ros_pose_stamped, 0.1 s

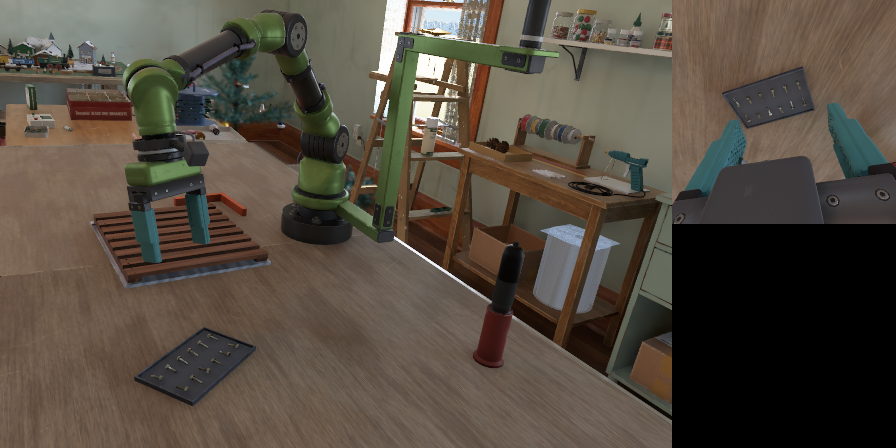R 408 326 152, -11 19 -97, -88 -47 1, 80. Camera 584 1042 476, -49 -80 -36, -87 48 11
pose: {position: {x: 0.4080, y: 0.3264, z: 0.1519}, orientation: {x: -0.852, y: 0.511, z: 0.099, w: 0.055}}
gripper: {position: 0.0799}

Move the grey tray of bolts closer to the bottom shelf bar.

pose: {position: {x: 0.4138, y: 0.3724, z: 0.1565}, orientation: {x: -0.891, y: 0.437, z: 0.111, w: 0.054}}
